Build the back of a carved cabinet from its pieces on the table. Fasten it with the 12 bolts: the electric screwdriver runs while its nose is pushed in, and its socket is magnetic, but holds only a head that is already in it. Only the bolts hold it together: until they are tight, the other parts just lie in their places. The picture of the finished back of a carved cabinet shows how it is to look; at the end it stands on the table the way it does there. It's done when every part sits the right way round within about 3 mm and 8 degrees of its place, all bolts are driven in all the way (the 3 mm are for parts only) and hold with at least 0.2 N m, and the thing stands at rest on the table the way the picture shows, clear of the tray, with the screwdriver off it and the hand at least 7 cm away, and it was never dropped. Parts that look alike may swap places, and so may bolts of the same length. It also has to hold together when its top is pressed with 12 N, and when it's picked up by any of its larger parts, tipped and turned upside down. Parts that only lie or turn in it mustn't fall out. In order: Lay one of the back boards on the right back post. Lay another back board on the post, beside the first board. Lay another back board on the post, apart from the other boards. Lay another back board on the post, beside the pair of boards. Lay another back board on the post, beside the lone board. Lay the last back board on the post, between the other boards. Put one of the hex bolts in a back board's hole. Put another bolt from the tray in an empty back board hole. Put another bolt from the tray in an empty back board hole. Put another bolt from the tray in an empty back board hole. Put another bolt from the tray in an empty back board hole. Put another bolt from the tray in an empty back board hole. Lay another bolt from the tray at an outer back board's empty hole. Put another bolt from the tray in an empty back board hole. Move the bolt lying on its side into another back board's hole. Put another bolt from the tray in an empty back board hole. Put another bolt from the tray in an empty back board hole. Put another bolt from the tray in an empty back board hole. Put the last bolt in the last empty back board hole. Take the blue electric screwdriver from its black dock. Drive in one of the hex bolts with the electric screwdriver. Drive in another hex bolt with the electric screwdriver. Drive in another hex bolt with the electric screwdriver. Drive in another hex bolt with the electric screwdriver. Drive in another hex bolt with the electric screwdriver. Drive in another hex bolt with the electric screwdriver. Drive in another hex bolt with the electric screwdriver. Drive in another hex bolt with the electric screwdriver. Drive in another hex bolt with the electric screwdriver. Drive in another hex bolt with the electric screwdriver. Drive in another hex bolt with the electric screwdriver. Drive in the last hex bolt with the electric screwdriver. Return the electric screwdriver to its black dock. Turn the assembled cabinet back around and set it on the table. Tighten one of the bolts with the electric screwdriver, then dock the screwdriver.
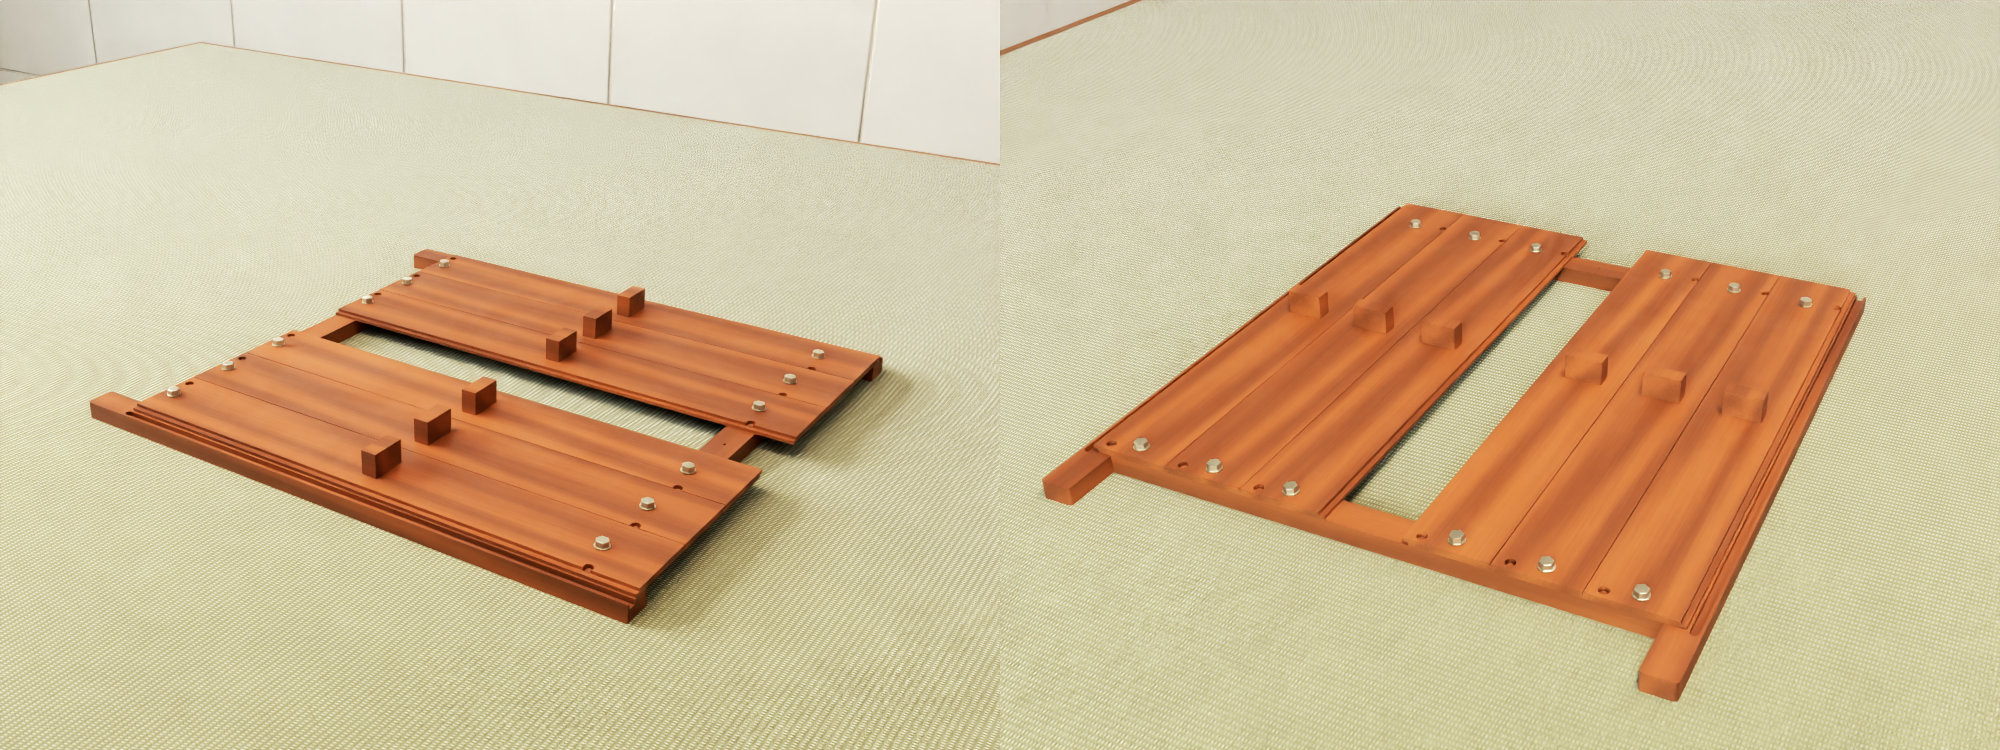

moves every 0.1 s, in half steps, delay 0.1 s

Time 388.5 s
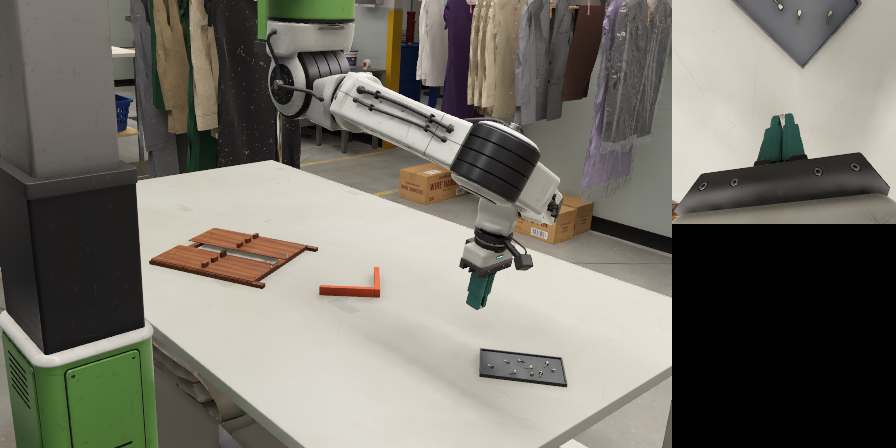C519 R570644569492599509428500431006e562554488

R429494576485464485500
R427494575489464487500
R426496572491464486500
R426496572493462487500
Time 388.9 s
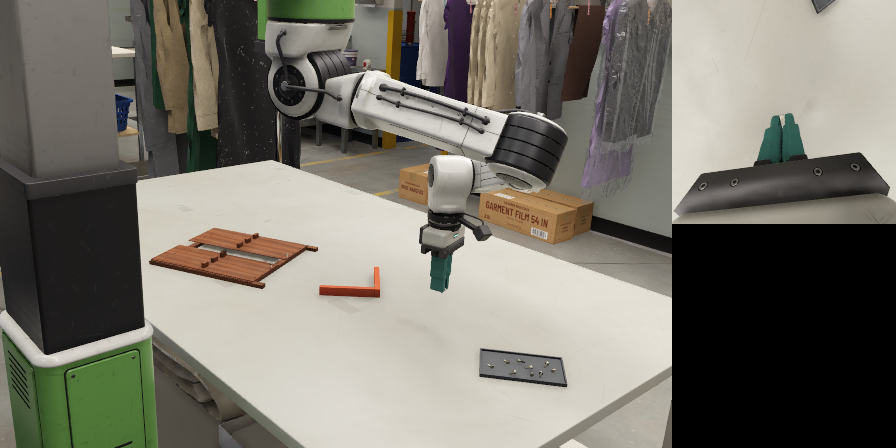C519 R557643583500600499446500416006e573555505

R426496574495462488500
R425496576495462488500
R424498578497462489500
R425500578497462492500
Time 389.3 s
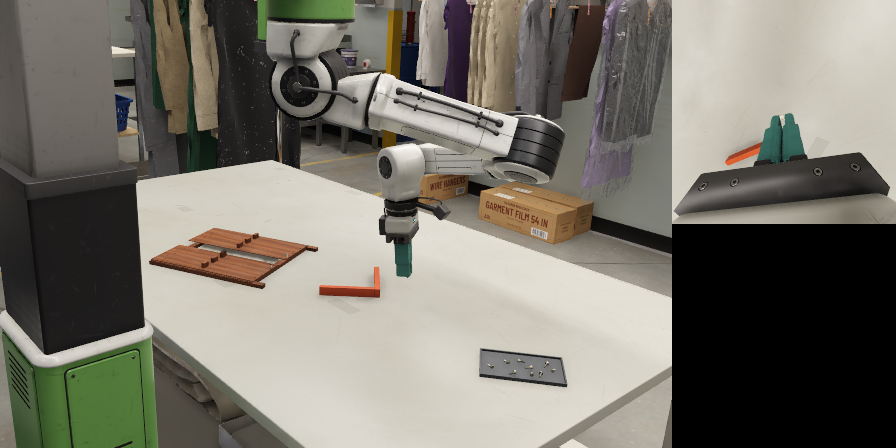C519 R539643601511599497476500403006e583562542

R428502578497462492500
R426502577500462491500
R424502578502462492500
R425504578502462492500
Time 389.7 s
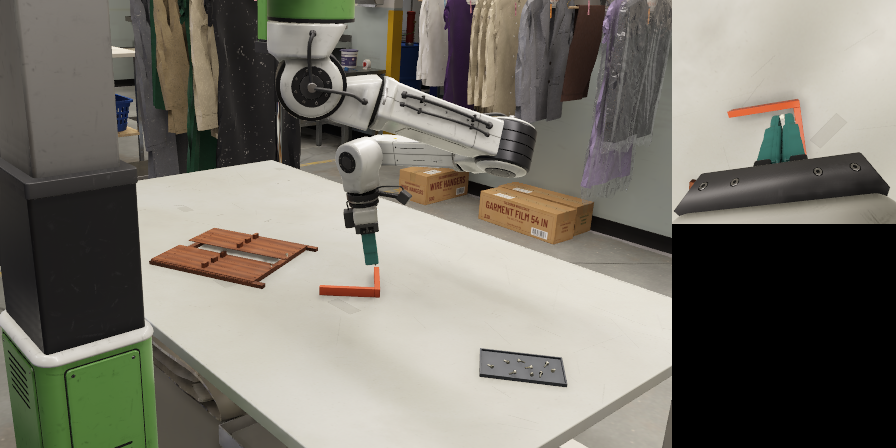C519 R525643616517598500501499400006e581566565

R424506578501462494500
R424506578500462496500
R427506575502464496500e444500604
R429508576502464496500
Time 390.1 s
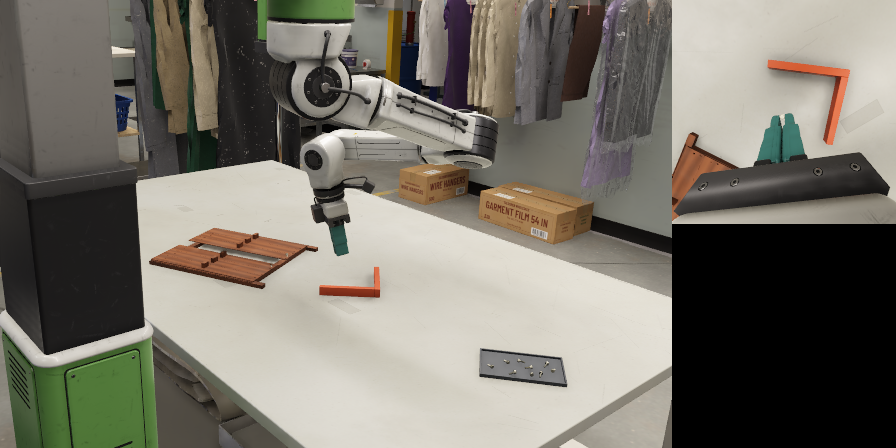C519 R507645635521597506532499405006e567569597

R429508580504462497500
R426510581504460497500
R425516578504462497500
R428520573503464499500
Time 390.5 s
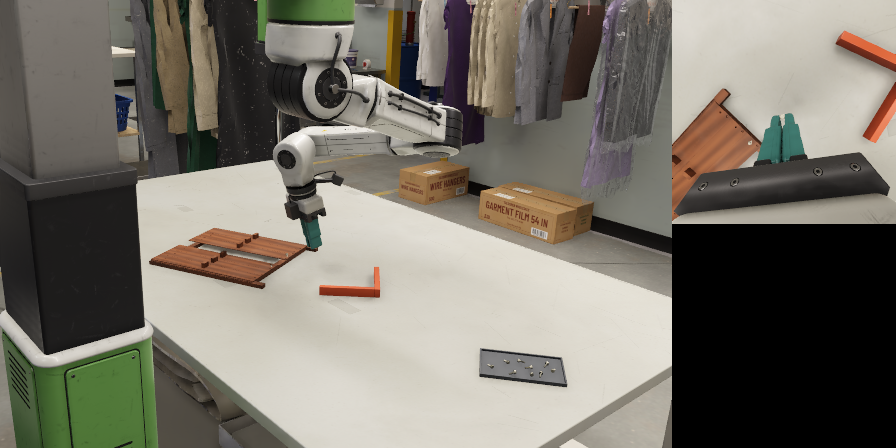C519 R491647652521597514558499418006e553569614

R438522563503468499500
R452522549503476499500
R470518532502484501500
R485510517500490500500
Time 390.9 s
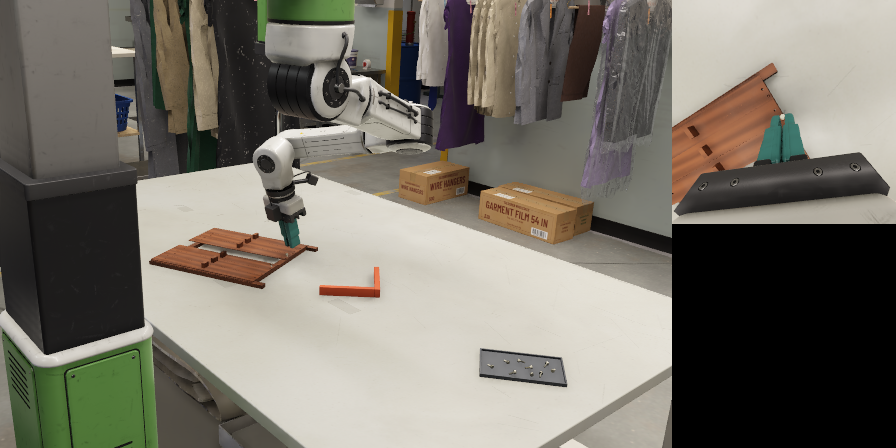C519 R480652663519597518572499430006e542570622

R495504506500496500500
hold
hold
hold
